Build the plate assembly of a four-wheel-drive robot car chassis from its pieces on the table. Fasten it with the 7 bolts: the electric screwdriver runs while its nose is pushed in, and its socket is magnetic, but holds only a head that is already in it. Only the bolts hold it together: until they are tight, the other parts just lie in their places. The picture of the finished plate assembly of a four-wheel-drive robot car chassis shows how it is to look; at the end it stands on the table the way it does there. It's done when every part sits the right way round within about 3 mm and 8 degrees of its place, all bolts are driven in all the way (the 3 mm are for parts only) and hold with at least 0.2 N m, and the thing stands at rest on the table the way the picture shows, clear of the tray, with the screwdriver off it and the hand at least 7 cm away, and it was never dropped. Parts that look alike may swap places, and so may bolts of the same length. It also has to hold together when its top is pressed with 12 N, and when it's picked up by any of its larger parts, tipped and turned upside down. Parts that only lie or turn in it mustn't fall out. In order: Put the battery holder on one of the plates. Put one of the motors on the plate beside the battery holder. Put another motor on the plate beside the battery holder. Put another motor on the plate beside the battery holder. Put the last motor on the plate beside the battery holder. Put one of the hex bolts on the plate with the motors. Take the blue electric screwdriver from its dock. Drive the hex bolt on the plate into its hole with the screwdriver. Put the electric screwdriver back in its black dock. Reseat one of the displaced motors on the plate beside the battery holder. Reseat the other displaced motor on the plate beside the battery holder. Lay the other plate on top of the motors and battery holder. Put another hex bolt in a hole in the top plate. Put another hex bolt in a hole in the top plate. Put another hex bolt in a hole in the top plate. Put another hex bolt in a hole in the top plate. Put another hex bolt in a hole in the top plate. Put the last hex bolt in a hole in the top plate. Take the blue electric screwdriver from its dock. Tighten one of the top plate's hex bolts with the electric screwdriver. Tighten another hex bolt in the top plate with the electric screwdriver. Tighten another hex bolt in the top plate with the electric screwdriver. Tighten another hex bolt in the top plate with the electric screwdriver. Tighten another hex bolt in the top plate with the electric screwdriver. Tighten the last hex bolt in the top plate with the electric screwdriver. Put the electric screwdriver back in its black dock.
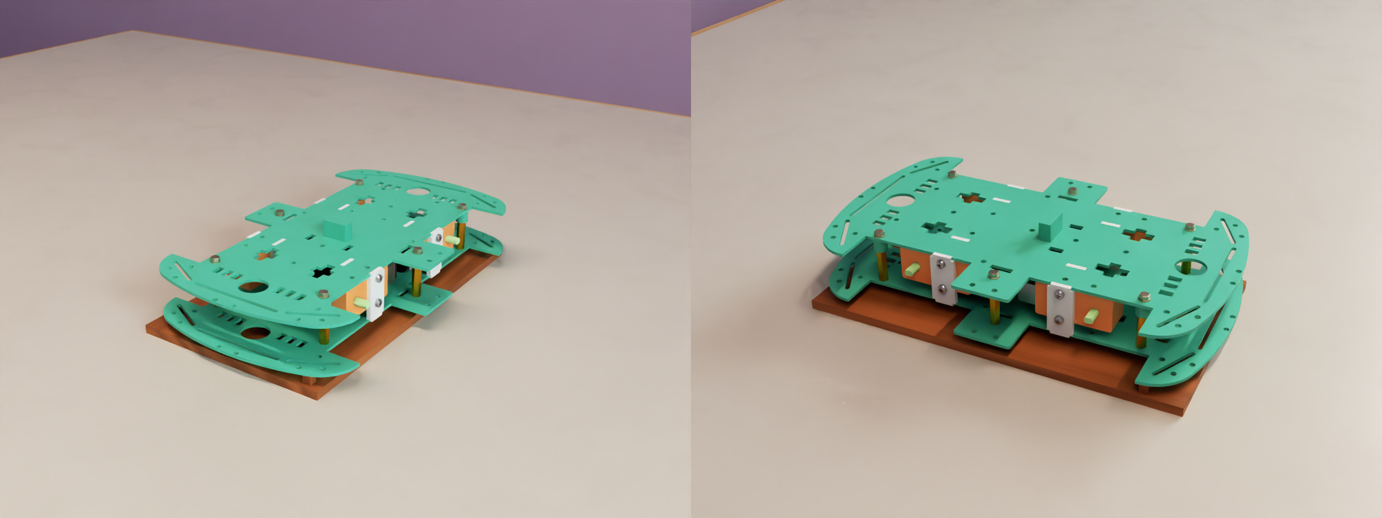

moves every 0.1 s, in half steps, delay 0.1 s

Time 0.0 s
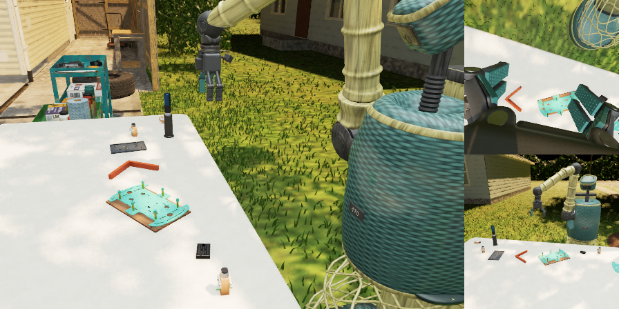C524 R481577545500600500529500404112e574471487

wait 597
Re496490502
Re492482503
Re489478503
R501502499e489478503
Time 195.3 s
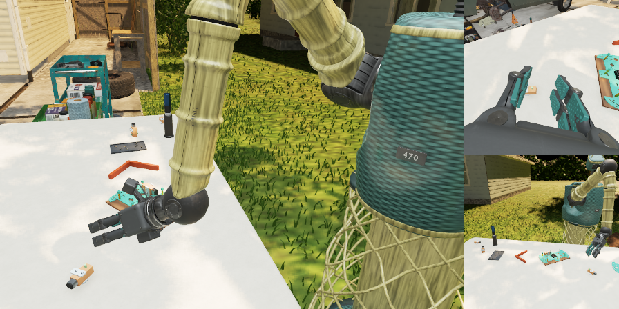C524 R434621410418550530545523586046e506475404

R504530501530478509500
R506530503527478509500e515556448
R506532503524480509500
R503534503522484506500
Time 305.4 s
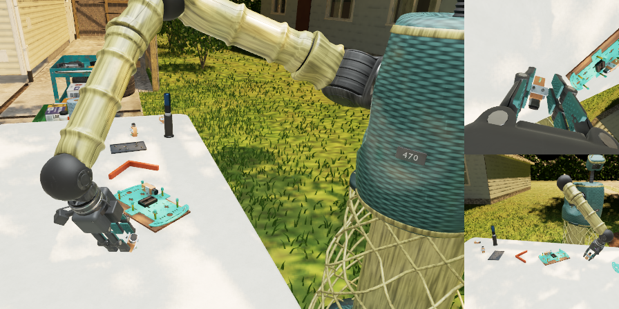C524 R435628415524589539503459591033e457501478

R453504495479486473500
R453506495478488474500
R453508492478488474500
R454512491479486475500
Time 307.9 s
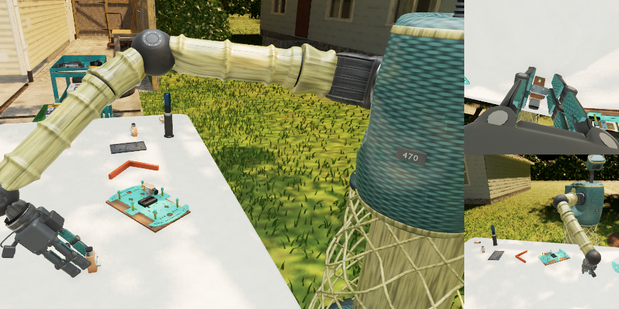C524 R413643412555582516472500596033e450532479

hold
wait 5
R503504500
R503504500500500500515
R503502500500500500503
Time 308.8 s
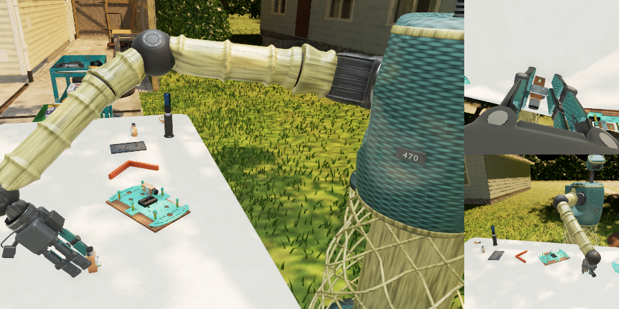C524 R413643412556581516472501596034e450533479

hold
R501496501500500500493
hold
hold
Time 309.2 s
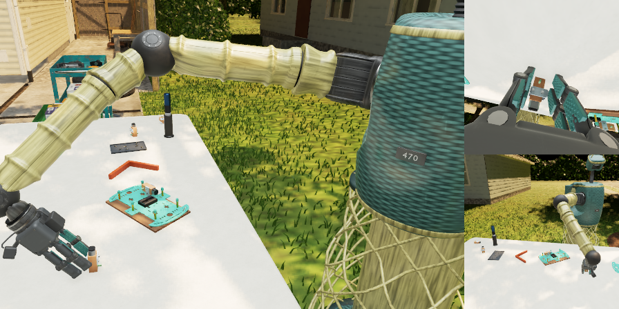C524 R413643412556581516472501596040e450533479

R500498500499500501503
hold
R501496499500500500503
R501498499
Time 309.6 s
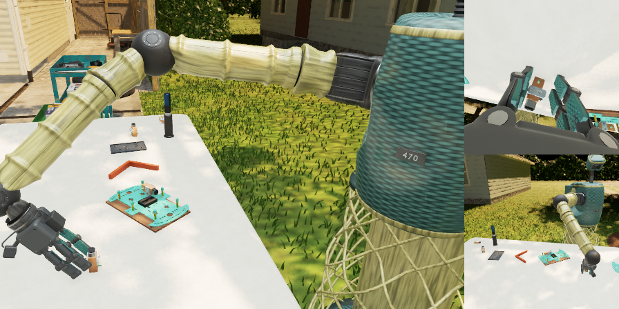C524 R413643412556582515472501596045e450532479

R501500499501500501510
hold
R501498499500500500500
hold
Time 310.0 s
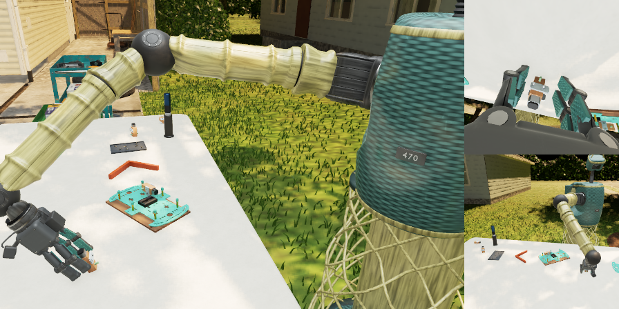C524 R413643412555582516472500596056e450532479

hold
hold
R501498501
hold
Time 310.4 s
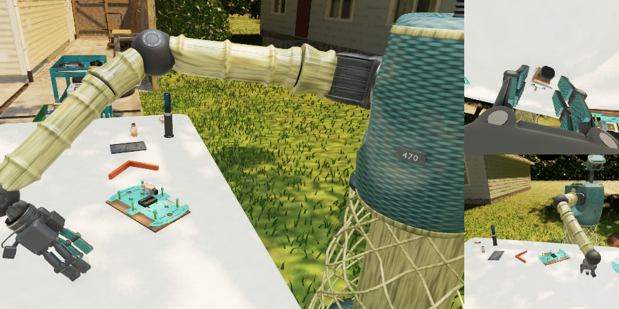C524 R413643412556582516472501596056e450532479

hold
hold
hold
hold
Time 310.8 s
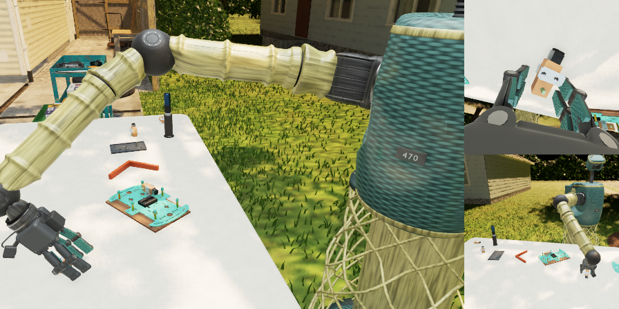C524 R413643412556582516472501596056e450532479

hold
hold
hold
hold
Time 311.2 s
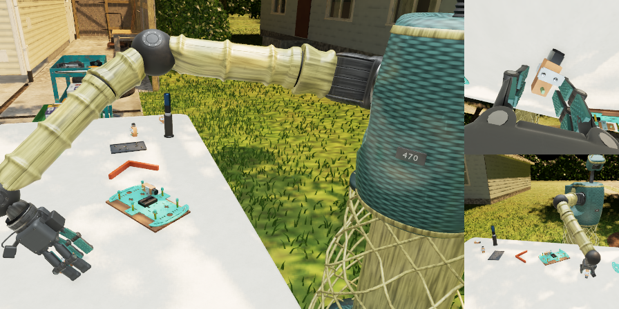C524 R413643412556582516472501596056e450532479

hold
hold
hold
hold
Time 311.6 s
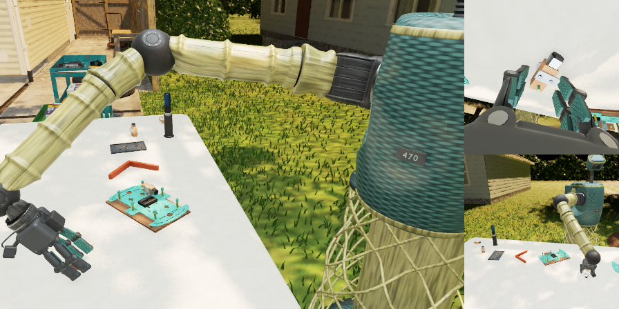C524 R413643412556582516472501596056e450532479

hold
hold
hold
hold
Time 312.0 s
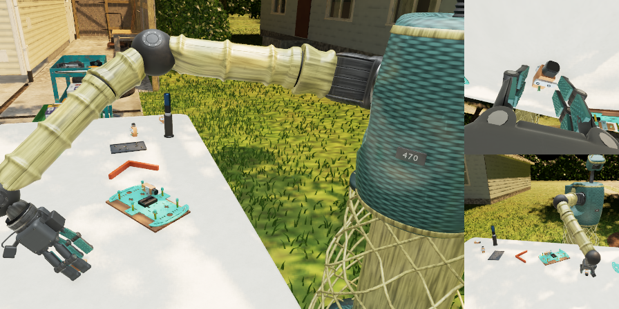C524 R413643412556582516472501596056e450532479

hold
hold
hold
hold
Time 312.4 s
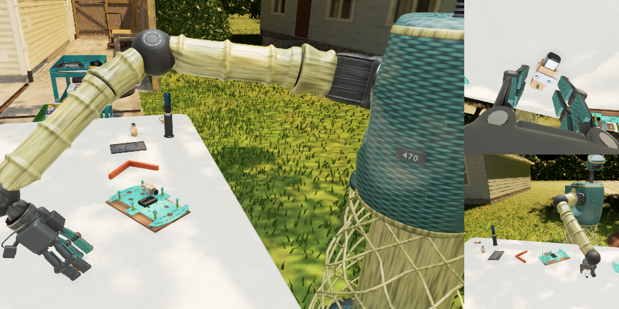C524 R413643412556582516472501596056e450532479

hold
hold
hold
hold
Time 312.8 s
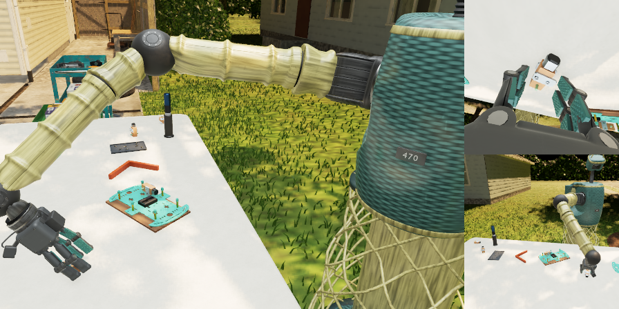C524 R413643412556582516472501596056e450532479

hold
hold
hold
hold
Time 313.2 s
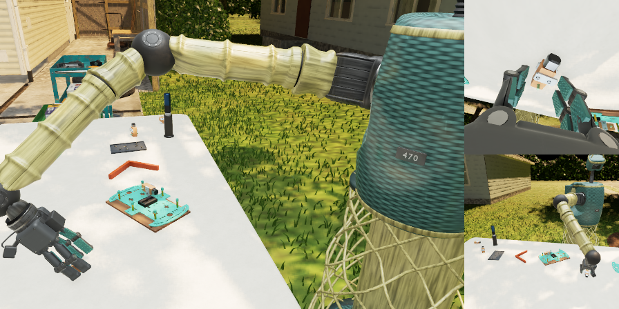C524 R413643412556582516472501596056e450532479

hold
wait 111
R501498499
R499494499
R494488497
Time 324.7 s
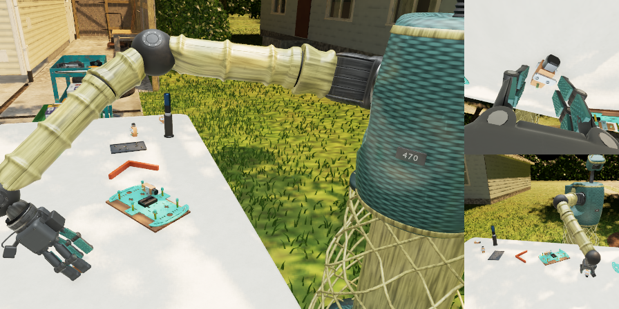C524 R413643412556582516472501596056e450532479

R490476496
R486464495500502503494
R484448494500504506500
R484438494500504508500e504468520
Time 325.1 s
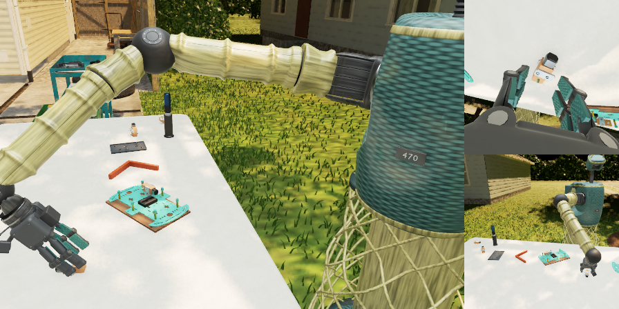C524 R410637411555582515473500596049e450529480

R483438495498508514500
R480450498498512520500
R477470498498514523500
R479490497497514524500
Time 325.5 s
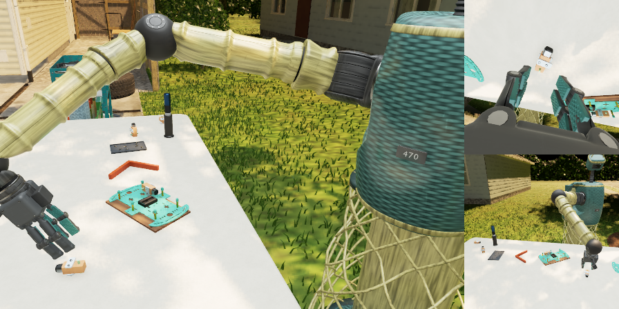C524 R406625411545588511480498598050e451521486

R486512498497512519500
R490524499496508513500
R494526497499504507500
R497520497
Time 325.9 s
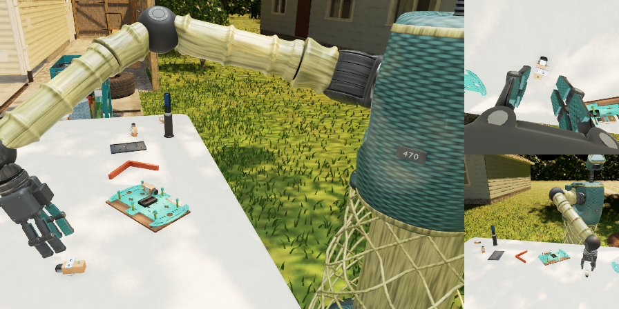C524 R402628410535594506488499599050e452520489

hold
R500502500
hold
hold
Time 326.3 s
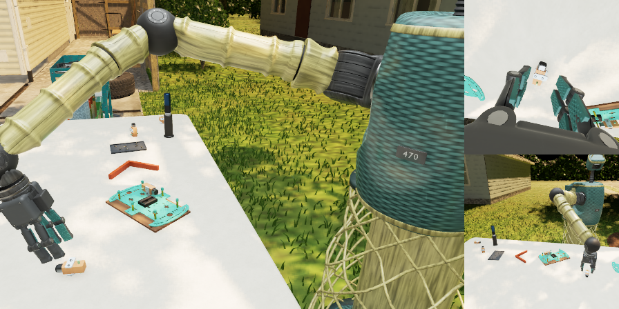C524 R402630410535594506488498599050e451521488

hold
hold
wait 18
R504502498
R504508498
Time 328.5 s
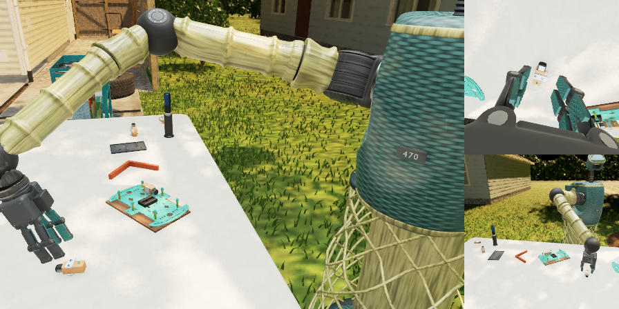C524 R402631410535594506488498599050e451521488

R506518500
R509528502
R511536502
R511536502
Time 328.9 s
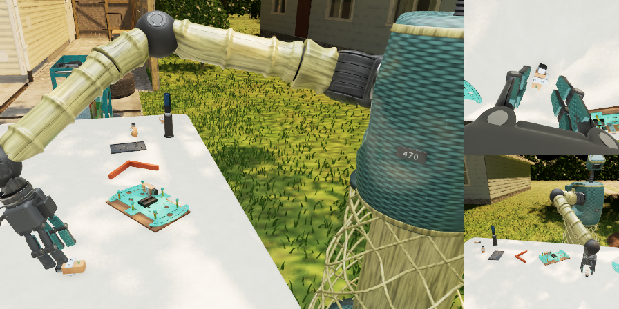C524 R404637410535594506488498599050e451523487

R510530501
R506520500
R503508500
R503502500
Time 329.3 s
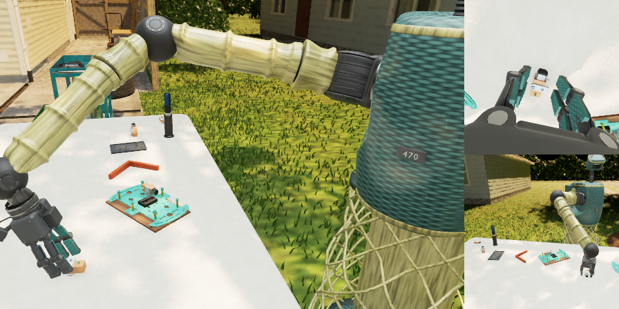C524 R405642411535594506488498599050e451525486

hold
hold
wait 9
R500498500500500500464
hold
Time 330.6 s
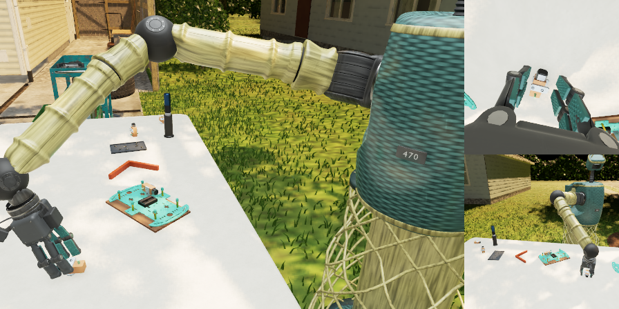C524 R405642411535594506488498599049e451525486

hold
hold
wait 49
R501492499
R503482497
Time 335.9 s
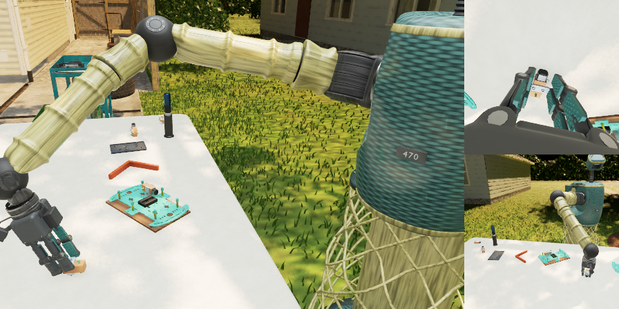C524 R405641411535594506488498599033e451525486

R507464498501502501500
R513454501506504503500e506474514
R523454502512508505500
R534462504517512508500
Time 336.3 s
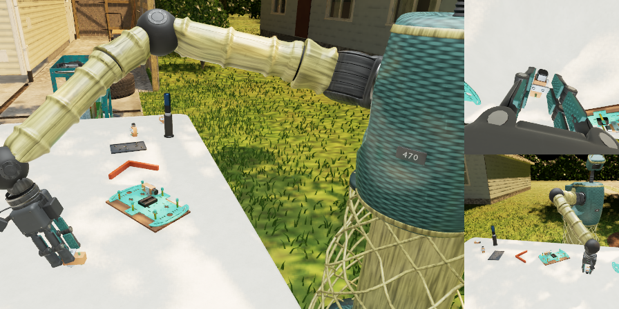C524 R407633411533594508491494599033e452519489

R544470508523516513500
R553478510526518516500
R557484512528518517500
R556488510528520517500
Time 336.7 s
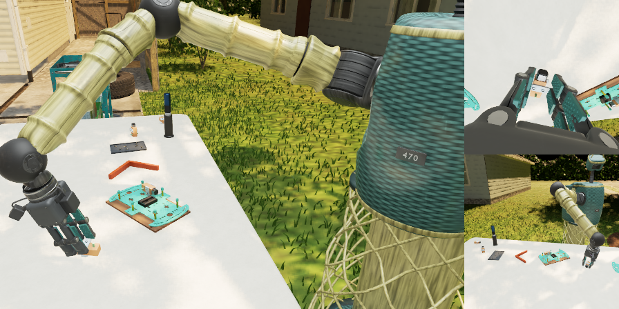C524 R418628413524595522506476597033e455507487

R554490512526520519500e517454467
R554492512526520519500
R556492513526520519500
R557494512526518521500
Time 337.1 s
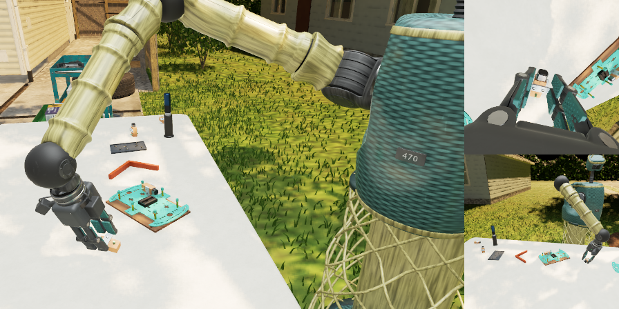C524 R429627416515592536524461589033e459497479

R556496510525518523500
R553498507524518522500e521466441
R551496509522518523500
R550496510522518523500
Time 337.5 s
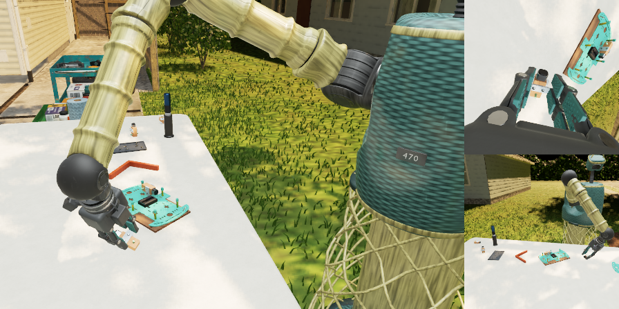C524 R441627418506586551543452576033e464488466

R553494507522516526500
R556496507521516527500
R556500507521516527500e533482422
R554502512521516527500
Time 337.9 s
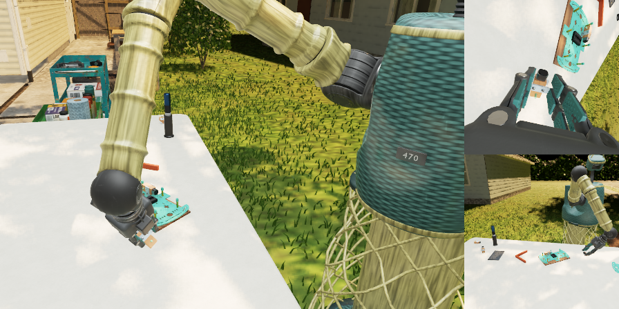C524 R452626420496577564562452562033e471482450

R553502510521516527500
R554500509520514529500
R554500509517512529500
R551498509517512529500e540502423
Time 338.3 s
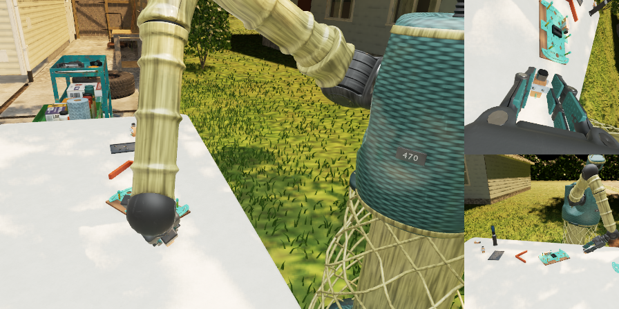C524 R463627422488566574577459549033e480480431

R553500510517512529500
R556504510518512530500
R557504512517510532500
R556504513517510532500
